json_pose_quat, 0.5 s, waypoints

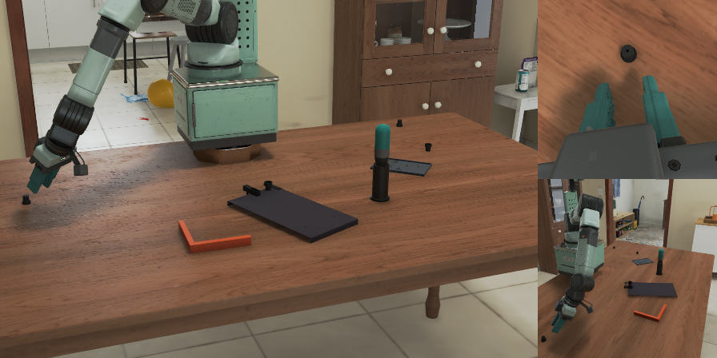R 240 -526 62, -40 -40 -83, -71 70 1, 30. Camera 1975 -530 685, -89 30 -35, 32 95 -1
{"arm": {"position": [0.240, -0.526, 0.062], "rotation": [0.274, 0.371, -0.880, 0.112], "gripper": 0.030}}

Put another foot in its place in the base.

{"arm": {"position": [0.206, -0.556, 0.027], "rotation": [0.358, 0.319, -0.867, 0.132]}}
